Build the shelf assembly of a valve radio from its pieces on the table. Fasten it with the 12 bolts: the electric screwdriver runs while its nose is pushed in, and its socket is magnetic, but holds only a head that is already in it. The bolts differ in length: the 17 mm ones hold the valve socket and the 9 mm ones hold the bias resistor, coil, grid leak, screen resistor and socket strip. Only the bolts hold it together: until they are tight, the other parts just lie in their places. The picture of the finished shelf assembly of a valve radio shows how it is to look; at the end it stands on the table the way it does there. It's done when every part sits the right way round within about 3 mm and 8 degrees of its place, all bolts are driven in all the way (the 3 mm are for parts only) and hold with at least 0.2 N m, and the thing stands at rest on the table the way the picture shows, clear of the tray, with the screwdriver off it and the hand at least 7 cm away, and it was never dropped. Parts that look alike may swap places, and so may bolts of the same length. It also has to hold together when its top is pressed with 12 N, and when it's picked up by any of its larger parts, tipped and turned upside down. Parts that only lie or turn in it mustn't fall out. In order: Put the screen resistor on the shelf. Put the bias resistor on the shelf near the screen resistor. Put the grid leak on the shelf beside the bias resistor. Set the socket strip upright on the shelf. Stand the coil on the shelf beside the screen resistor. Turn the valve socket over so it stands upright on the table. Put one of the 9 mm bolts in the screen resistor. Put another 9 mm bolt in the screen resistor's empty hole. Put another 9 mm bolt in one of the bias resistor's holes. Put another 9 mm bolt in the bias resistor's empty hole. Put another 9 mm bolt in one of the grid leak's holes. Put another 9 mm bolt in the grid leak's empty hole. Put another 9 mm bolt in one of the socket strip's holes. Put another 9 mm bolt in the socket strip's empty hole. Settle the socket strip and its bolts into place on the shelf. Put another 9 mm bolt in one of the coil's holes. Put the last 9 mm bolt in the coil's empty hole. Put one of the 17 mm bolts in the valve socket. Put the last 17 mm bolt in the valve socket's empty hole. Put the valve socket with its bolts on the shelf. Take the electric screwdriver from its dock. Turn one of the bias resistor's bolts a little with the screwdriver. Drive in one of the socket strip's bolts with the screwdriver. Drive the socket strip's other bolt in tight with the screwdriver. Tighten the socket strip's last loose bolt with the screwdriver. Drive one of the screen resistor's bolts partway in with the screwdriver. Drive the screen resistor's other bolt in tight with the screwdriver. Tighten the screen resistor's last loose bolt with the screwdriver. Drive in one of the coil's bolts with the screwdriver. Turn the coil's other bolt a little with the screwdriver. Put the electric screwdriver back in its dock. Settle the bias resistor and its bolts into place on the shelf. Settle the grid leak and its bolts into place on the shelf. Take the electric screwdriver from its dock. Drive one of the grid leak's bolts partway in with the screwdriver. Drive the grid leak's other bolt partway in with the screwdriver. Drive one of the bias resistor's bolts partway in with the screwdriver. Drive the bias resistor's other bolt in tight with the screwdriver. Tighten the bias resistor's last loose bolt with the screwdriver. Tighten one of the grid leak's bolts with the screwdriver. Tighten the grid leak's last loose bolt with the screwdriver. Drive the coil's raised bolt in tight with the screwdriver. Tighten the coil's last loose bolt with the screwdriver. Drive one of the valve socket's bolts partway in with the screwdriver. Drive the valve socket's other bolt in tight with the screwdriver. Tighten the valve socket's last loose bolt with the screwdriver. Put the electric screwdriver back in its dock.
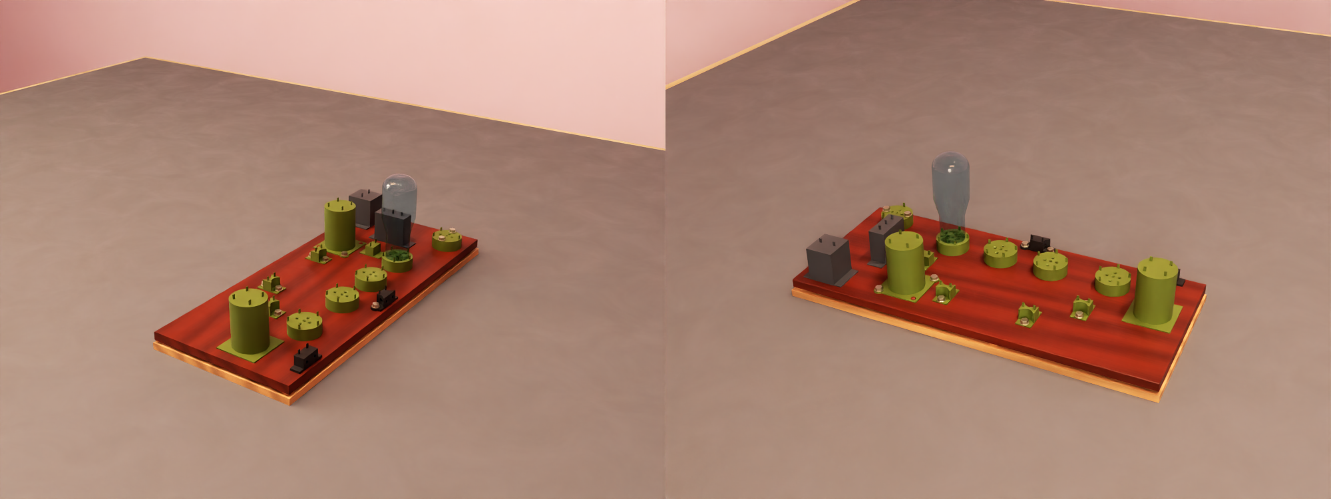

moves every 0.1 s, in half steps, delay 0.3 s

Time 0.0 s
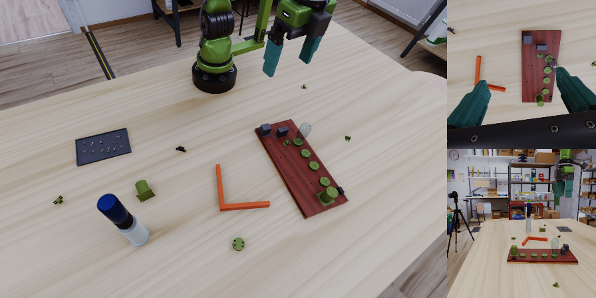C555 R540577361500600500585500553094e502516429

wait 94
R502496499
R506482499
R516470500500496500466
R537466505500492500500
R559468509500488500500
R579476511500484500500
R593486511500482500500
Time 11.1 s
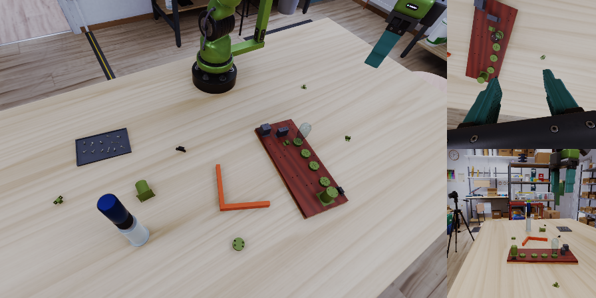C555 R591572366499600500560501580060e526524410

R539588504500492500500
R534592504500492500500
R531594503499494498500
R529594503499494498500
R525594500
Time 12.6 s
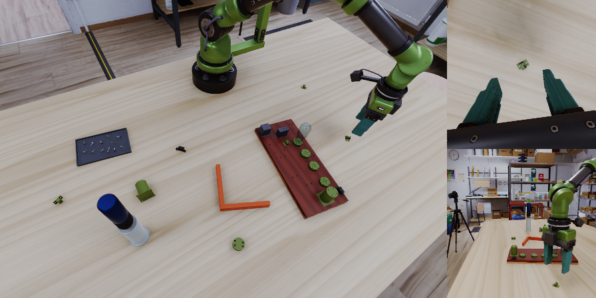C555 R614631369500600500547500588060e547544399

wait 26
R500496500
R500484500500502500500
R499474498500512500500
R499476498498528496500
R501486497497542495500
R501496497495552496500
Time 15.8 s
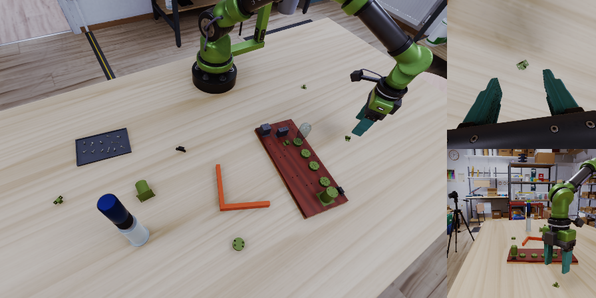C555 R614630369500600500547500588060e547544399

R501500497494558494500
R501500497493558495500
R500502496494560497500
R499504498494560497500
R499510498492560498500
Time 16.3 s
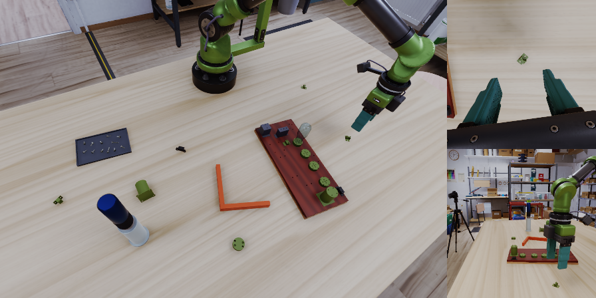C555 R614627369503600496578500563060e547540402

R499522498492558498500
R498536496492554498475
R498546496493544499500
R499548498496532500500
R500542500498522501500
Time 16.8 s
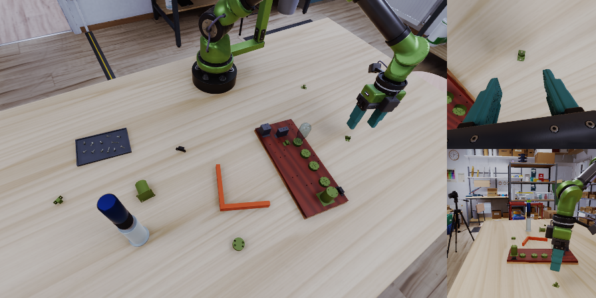C555 R614629368501599487599501511060e550540408

R500532500498512501500
R498522501
R498512501499502498500
hold
R500500500500500500500
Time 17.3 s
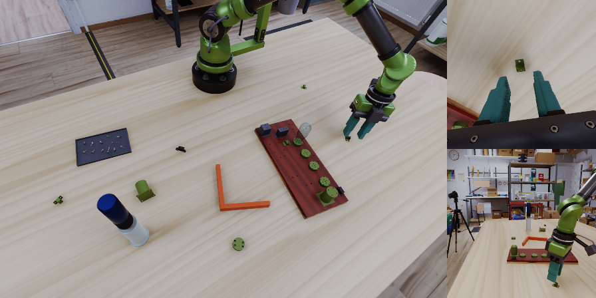C555 R613640368496599484599501484035e556546409

hold
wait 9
R500504500500500500484
R500510500
R501514502
R503514501
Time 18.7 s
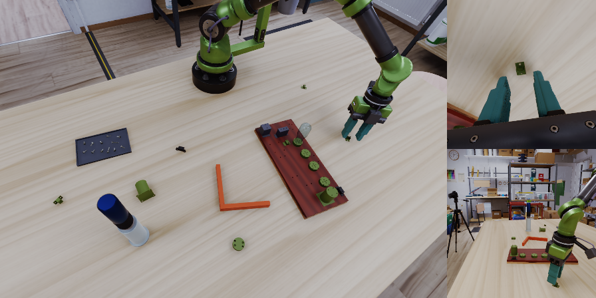C555 R613642368497599483598500483035e556546410

R503512501500502500500
R501510502
R500508500500500500481
hold
hold
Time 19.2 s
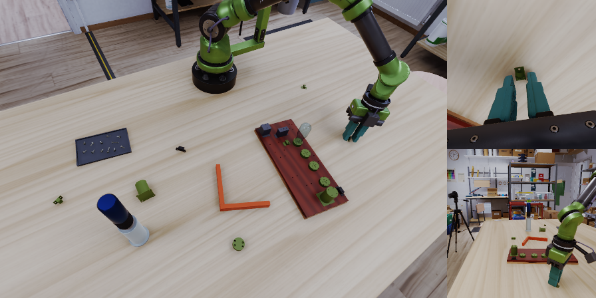C555 R613645368497599483598500482019e557548409

hold
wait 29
R496494497500502500500
R489482492500506500500
R473474485500512500500
R457470476500518500500
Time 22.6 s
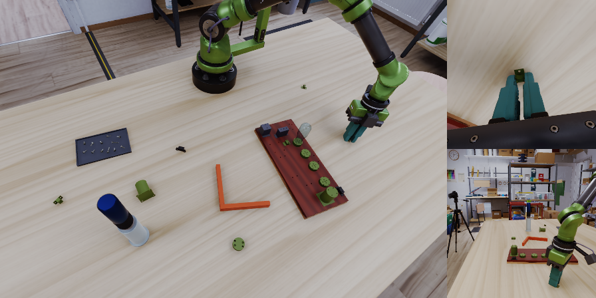C555 R613646368497599483598500482012e557548409

R442470468500526500500
R431468460501530502500
R429468457501530502500
R430466456500530500500
R430464456498530501500
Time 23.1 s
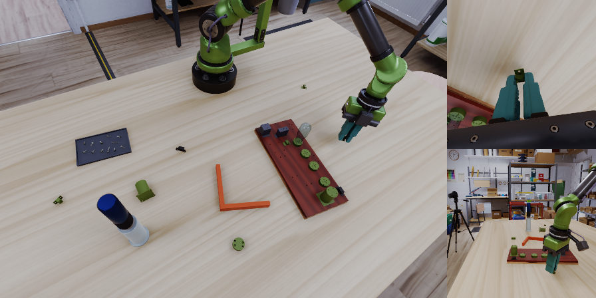C555 R603639362494599484594500466012e552542409

R430462456499530503500
R431462460501532502500
R429464466502536499500
R427478474500540500500
R424494482500542500500
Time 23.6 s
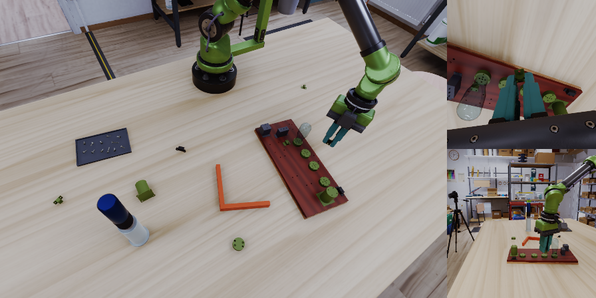C555 R583629350489598486581501441012e543535407

R426518490500540500500
R428536494500538500500
R440548499501530502500
R454548500499522503500
R466542500498516501500
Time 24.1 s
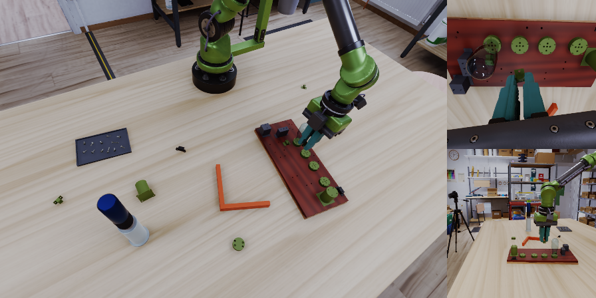C555 R563628345486599492553500415012e536531406

R478534501500510500500
R488524500500504500500
R496516500
hold
R500502500
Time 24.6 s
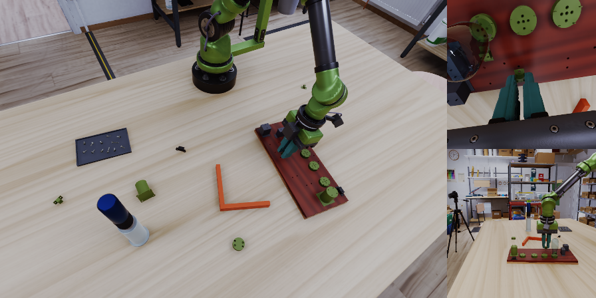C555 R553639345483598494538501408012e537533403

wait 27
R500504500
R500506500500502500500
R500506500
R500506500
hold
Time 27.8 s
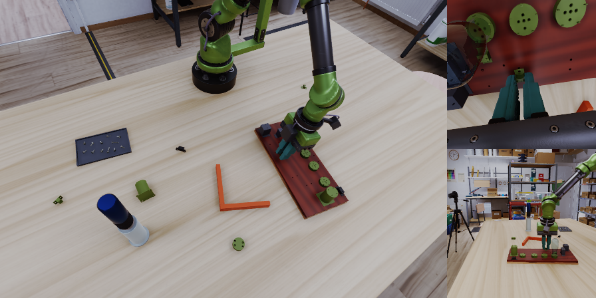C555 R553640345484598494538501408012e537533402

hold
R500500500
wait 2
R500500500498500501500
hold
R500502500
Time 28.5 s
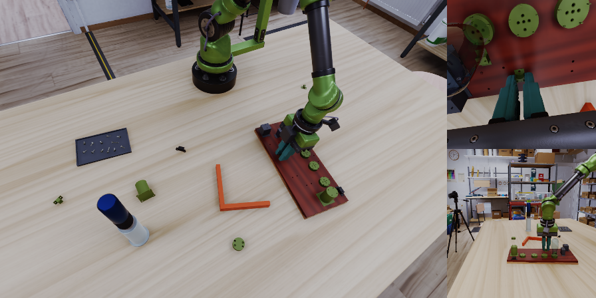C555 R553642345484598494537501407012e538534402

hold
R500502500500500500514
R500504500500500500504
hold
hold
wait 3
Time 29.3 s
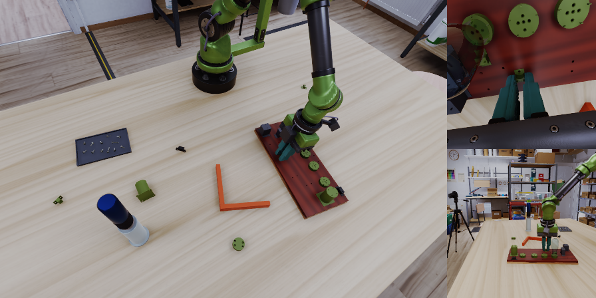C555 R553642345483598493537500407013e538534402

hold
hold
hold
hold
Re509502509
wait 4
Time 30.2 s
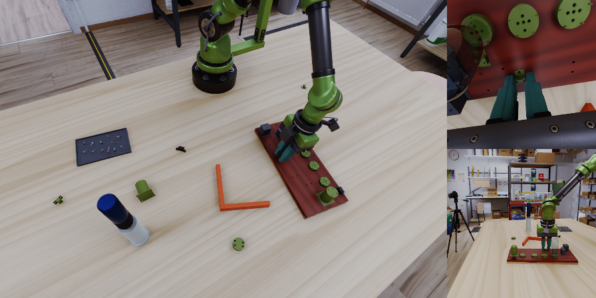C555 R553642345483598493537500407016e539534403

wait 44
R500498500
R500490500
R500476500500498500540
R510462506501490497540
R521450514501478497540
R531442524502466499540
R537438534502456499537
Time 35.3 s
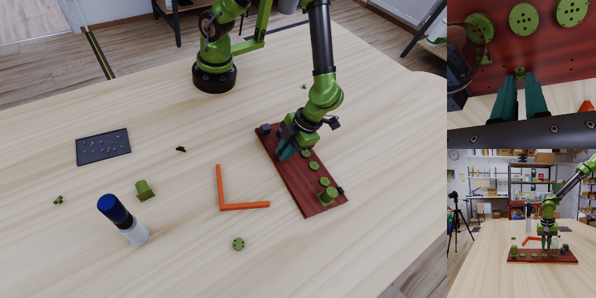C555 R553640345483598493538500407016e538533404

R543440541502450499500
R542446543502446499500
R542454548504444498500
R540462553504444498500
R539472559504442498500
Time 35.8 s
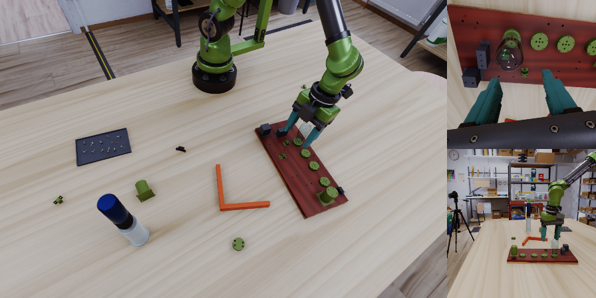C555 R561624352488599489566500425060e531526413

R537480564505442497500
R534486566504442500500
R532490567504440500500
R528496569504440500500
R527500570504440500500
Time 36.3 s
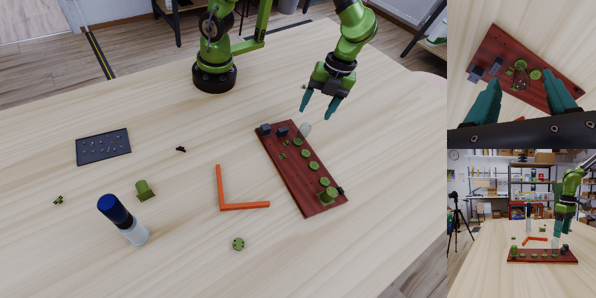C555 R572615367497599488596500470060e523521420

R523502572505440502500
R521502573505440502500
R519504572505440502500
R518506570503440501500
R517510568504440503500
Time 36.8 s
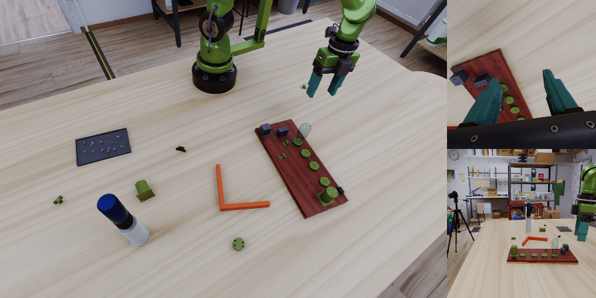C555 R580614386502600492596500527060e519519424

R515514569504440503500
R512520568504440503500
R511524569502440504500
R508528569502442504500
R505532568502442504500
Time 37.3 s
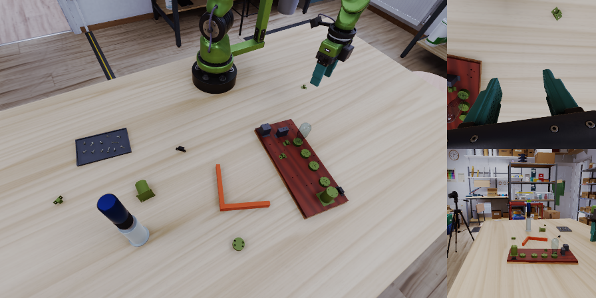C555 R585616405503600497566500575060e519518427

R503534560502446504500
R504534548501454502500
R502532538501466502500
R503528526501476502500
R502524517501486502500
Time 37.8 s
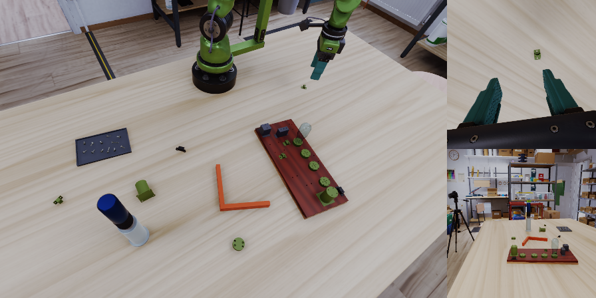C555 R587624423501600500517500599060e524520428

R500518509500494500500
R499508503500498500500
R500502500
hold
hold
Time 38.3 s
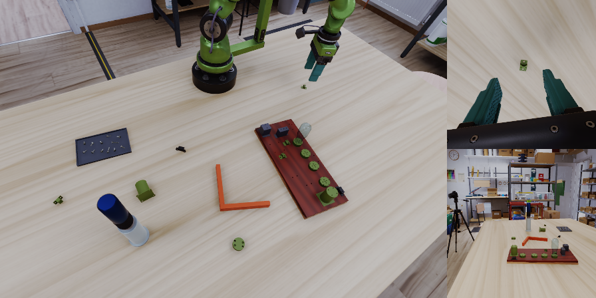C555 R587631430500600500496500600060e529522428

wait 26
R500492500
R500480500
R504476500499510498500
R507480501499524498500
R507504501500534500500
